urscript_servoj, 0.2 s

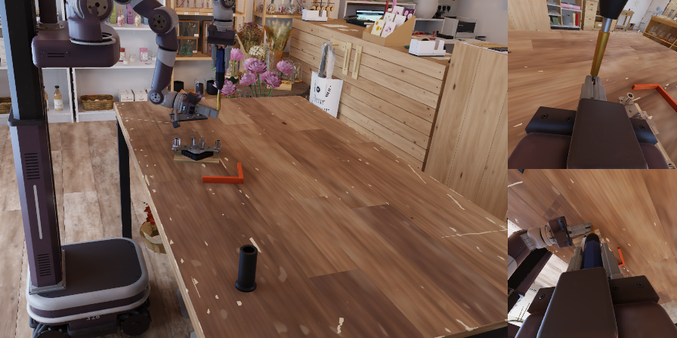R joints -15 33 25 79 2 43 -46, 500 -71 1071, 0 2 -100, 87 -50 -1, 34. L joints -31 84 27 80 0 -90 0, 487 -64 885, 84 -50 -20, -51 -86 0, 4. Torso joints 854. Base. Camera -26 -1707 1426, 35 84 -40, 93 -36 7
servoj([-0.2561, 0.5728, 0.4296, 1.3757, 0.0271, 0.7518, -0.8110]) # right
rq_move(162) # right
servoj([-0.5396, 1.4676, 0.4760, 1.3908, -0.0021, -1.5703, -0.0016]) # left
rq_move(244) # left
set_torso([0.854])
set_base([0.000, 0.000, 0.0000])

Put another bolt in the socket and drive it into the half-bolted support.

servoj([-0.2553, 0.5489, 0.4185, 1.3826, 0.0279, 0.7756, -0.8122]) # right
rq_move(190) # right
servoj([-0.5559, 1.4576, 0.4594, 1.4840, -0.0371, -1.5853, -0.0162]) # left
rq_move(239) # left
set_torso([0.847])
